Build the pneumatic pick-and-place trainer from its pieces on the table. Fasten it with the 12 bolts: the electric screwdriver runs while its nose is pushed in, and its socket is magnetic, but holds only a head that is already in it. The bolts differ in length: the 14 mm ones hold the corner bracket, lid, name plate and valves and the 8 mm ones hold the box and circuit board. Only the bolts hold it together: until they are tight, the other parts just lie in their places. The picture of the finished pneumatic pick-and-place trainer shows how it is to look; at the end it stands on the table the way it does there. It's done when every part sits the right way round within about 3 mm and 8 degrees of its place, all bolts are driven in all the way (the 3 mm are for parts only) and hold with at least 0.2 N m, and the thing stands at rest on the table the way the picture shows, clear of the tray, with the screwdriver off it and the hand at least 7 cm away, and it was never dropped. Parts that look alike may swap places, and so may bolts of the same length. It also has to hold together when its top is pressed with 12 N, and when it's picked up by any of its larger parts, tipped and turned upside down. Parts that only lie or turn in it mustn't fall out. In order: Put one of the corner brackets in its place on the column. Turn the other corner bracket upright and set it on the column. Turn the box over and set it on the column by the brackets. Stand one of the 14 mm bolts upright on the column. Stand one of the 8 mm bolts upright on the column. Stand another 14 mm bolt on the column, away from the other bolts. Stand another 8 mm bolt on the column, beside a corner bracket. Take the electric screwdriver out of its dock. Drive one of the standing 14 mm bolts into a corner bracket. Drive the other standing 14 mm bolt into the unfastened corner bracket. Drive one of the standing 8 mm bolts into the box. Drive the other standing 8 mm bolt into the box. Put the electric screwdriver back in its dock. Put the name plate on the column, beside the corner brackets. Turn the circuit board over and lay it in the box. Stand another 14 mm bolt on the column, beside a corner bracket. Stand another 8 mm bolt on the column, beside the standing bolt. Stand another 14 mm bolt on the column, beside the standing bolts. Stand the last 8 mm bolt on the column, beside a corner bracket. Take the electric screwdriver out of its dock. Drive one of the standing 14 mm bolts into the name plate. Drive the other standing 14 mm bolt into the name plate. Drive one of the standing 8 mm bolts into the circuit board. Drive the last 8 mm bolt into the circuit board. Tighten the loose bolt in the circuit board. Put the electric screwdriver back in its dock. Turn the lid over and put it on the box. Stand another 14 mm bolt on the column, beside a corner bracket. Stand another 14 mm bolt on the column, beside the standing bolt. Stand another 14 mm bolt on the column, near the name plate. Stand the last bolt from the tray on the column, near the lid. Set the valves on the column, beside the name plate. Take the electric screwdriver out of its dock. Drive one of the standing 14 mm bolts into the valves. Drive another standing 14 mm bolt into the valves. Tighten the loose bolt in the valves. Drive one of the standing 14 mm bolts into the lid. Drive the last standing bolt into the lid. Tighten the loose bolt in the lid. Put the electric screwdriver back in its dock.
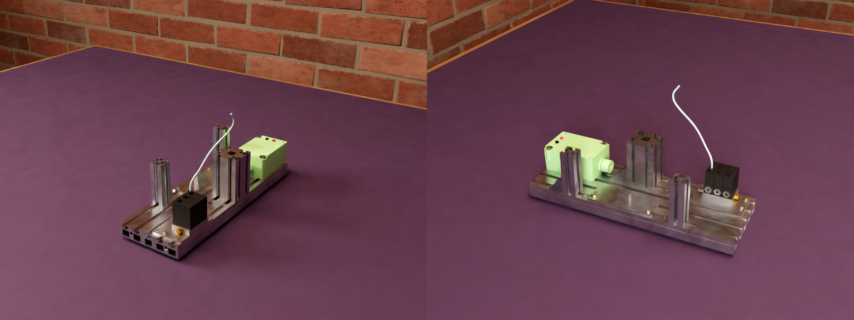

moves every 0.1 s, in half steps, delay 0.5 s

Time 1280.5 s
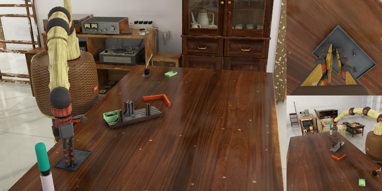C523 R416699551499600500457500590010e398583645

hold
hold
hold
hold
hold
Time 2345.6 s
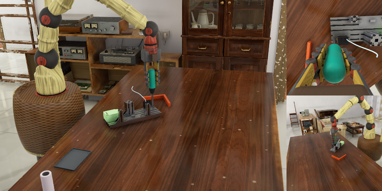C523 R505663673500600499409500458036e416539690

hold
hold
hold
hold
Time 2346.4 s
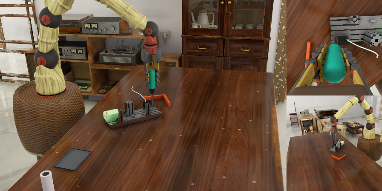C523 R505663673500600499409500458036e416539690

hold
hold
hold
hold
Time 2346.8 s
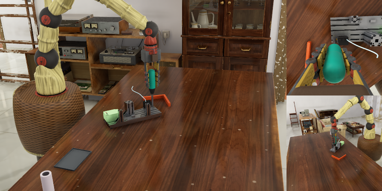C523 R505663673500600499409500458036e416539690

hold
hold
hold
hold
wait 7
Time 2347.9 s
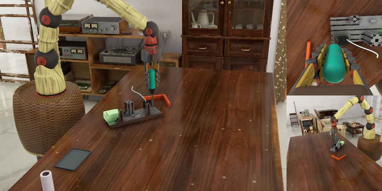C523 R505663673500600499409500458036e416539690

hold
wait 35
R496492499
R496468499
R494448498
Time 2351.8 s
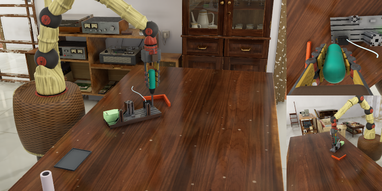C523 R505663673500600499409500458036e416539690

R494432498500500500500
R487422494499500502500
R483414486498500503500
R474404473498500506500
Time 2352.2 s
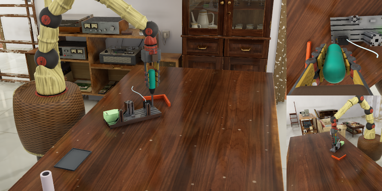C523 R505662673500600499409499458036e415539690

R467398464497500508500
R458400451497500508500
R450408441497500508500
R441426430497500508500
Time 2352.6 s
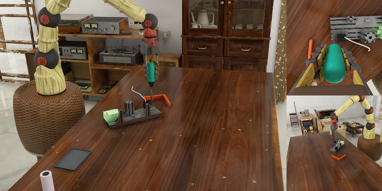C523 R504649672499600499409499458036e408534691

R436442419496500507500
R429466415496500507500
R425490414496500509500
R428524421496500509500
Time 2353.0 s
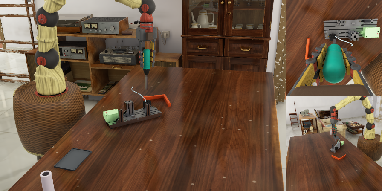C523 R497630664495600498409494458036e400530690

R438554428496500509500
R453580445
R469594463497500505500
R479588481
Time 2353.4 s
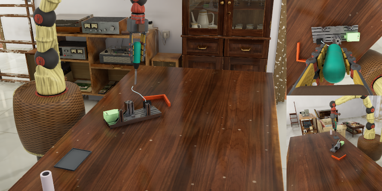C523 R482621646490599495410489458036e393528687

R487568494
R493538500
R494514501
hold
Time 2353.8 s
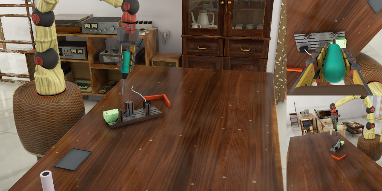C523 R473633635486599494410485459036e394530683

hold
hold
hold
hold
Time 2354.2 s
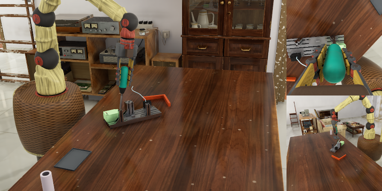C523 R471646634485599493410483459036e397531682

hold
hold
hold
hold
hold
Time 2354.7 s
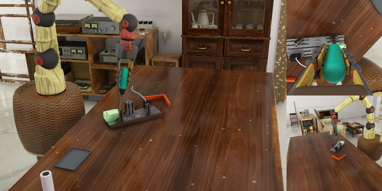C523 R471646634485599493410483459036e397531682

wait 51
R497496501
R497498501
hold
R499498502
R500498500
R500500500
hold
R497494501
hold
hold
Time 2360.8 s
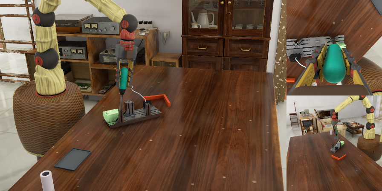C523 R471647634485599493410483459036e397531682

hold
hold
hold
hold
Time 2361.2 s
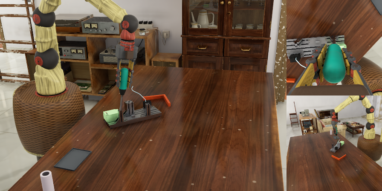C523 R471647634485599493410483459036e397532681

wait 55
R497496501
R497498501
R497498501
R496500499
hold
R496498499
hold
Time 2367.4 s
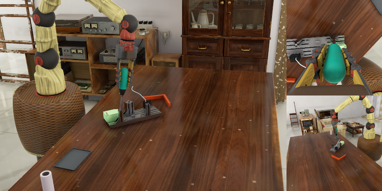C523 R471647634485599493410483459036e397531682

R496498499
R489496498502502497500
R480494494506502487500
R472494491508500481500
R469496489509500479500
R477496492507490486500
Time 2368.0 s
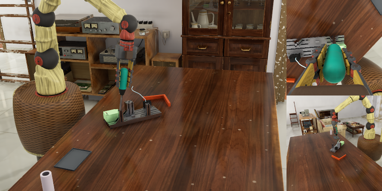C523 R471647634485599493410484459036e397531682

R489498495504476493500
R497498498502464501500
R500498500501460503500
R499496502499458502500
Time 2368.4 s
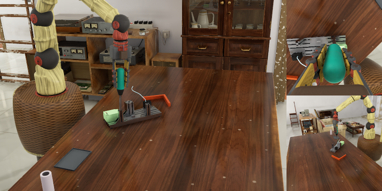C523 R466646632499600498409499459036e389529683

R496496502500458500500
R496496502500460500500
R497496501500460500500
R497496501500460500500
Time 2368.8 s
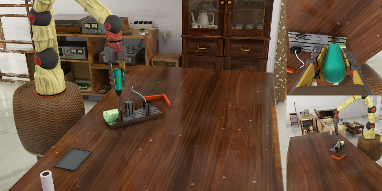C523 R465646631500600500422500437036e387529683

R497498501500460500500
R497496501500460500500
R499496502500458500500
R500498500502458501500
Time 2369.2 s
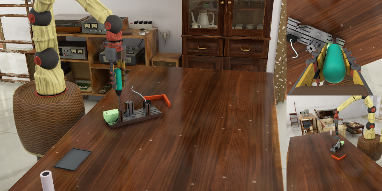C523 R465646632501600499441500419036e387529683

R500498500502460501500
R497496501500460500500
R496496502500460500500
R496498502500460500500
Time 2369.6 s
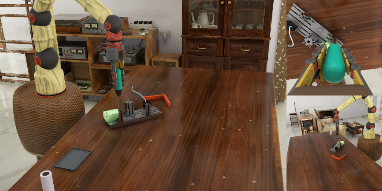C523 R465646632501600499467500406036e386528683

R497496501500460500500
R497496501500460500500
R497496501500460500500
R500496500500468500500
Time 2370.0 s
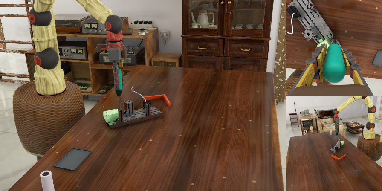C523 R464646632501600500499500400036e387529683

hold
R499496502500496500500
hold
hold
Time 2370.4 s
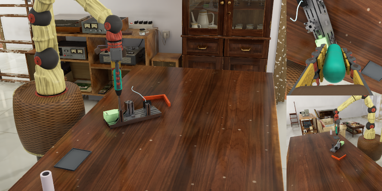C523 R464647633501600500524500403036e386529683

hold
hold
hold
hold
